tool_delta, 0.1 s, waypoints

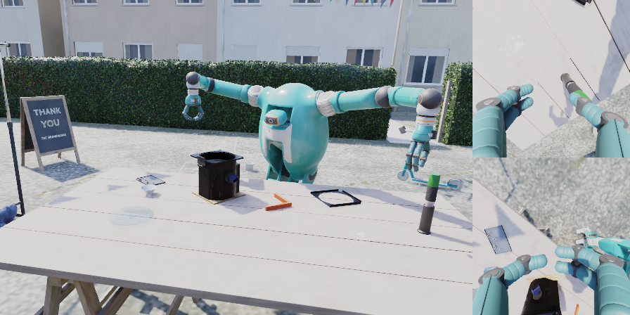R -236 290 1857, 0 100 1, 83 0 55, 10, tips 0 -14 129, 12 13 131, -12 12 130. L 664 313 1136, 0 100 1, 77 -1 63, 55, tips 0 37 146, 12 -36 147, -12 -36 147. Base. Camera 587, 1 26 97, 100 -3 0

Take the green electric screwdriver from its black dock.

R501499501501500501501t500500500i500500500m500500500 L501499499500499501501t500500500i500499500m500500500 B476527529
